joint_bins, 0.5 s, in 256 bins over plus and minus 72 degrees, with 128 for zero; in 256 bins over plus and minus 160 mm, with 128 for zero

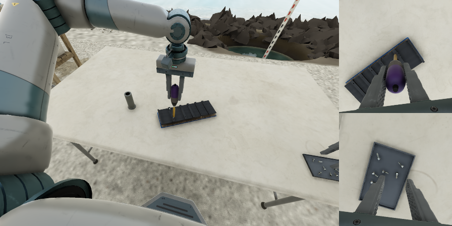R joints 72 83 -80 103 -94 83 -82, 479 -575 802, 0 0 -100, 98 22 0, 45. L joints 110 29 -103 111 106 -81 80, 535 96 951, -1 0 -100, -1 100 0, 33. Torso joints 612. Base. Head 14 50. Camera 129 17 1333, 62 16 -77, 24 -97 0

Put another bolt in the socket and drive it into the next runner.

128 128 128 127 129 128 127 16 128 128 128 128 128 128 128 0 128 128 128 128 128 128
